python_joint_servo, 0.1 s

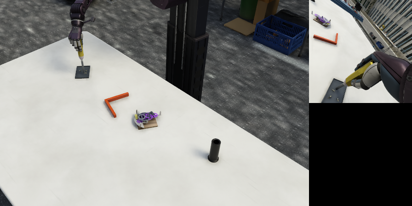R joints 51 51 -69 95 74 -40 -9, 518 -143 178, 4 9 -99, 68 73 9, 21, tips 13 13 104, 20 45 105, 5 47 105, -8 36 47, -18 35 42. Torso joints 769. Base. Camera 1091 1340 1164, -44 -61 -66, -81 58 1
arm.servo_j([0.899, 0.897, -1.211, 1.665, 1.291, -0.701, -0.162])
arm.gripper.move(0.021)
arm.move_thumb(0.013, 0.013, 0.104)
arm.move_index(0.020, 0.045, 0.105)
arm.move_middle(0.005, 0.047, 0.105)
arm.move_ring(-0.008, 0.036, 0.047)
arm.move_little(-0.018, 0.035, 0.042)
torso.move(0.769)
base.move(0.000, 0.000, 0.000)

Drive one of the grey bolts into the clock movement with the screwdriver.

arm.servo_j([0.892, 0.910, -1.210, 1.697, 1.269, -0.702, -0.133])
arm.gripper.move(0.006)
arm.move_thumb(0.014, 0.024, 0.103)
arm.move_index(0.019, 0.039, 0.103)
arm.move_middle(0.005, 0.039, 0.101)
arm.move_little(-0.018, 0.034, 0.043)
